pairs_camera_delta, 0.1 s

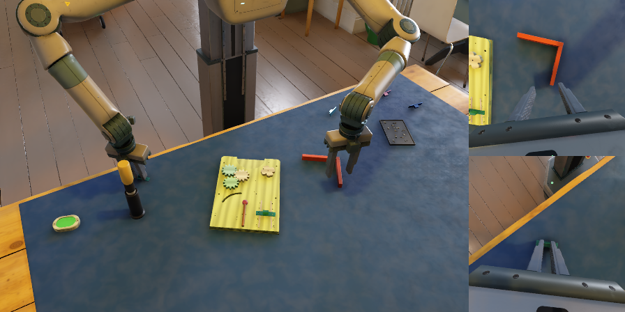R -323 65 1314, 7 56 82, 96 20 -21, 17. L 339 49 1242, 0 71 70, 97 -16 16, 60. Base. Camera 1736, 0 -72 -69

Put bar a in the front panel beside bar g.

R: position x=+3 y=-12 z=-12 rotation rx=-0.2 ry=+0.0 rz=-0.1 grip=-17 | L: position x=+3 y=-12 z=+12 rotation rx=+0.1 ry=-1.1 rz=-1.1 grip=+12 | base forward=+0 left=+0 turn_left=+0.0
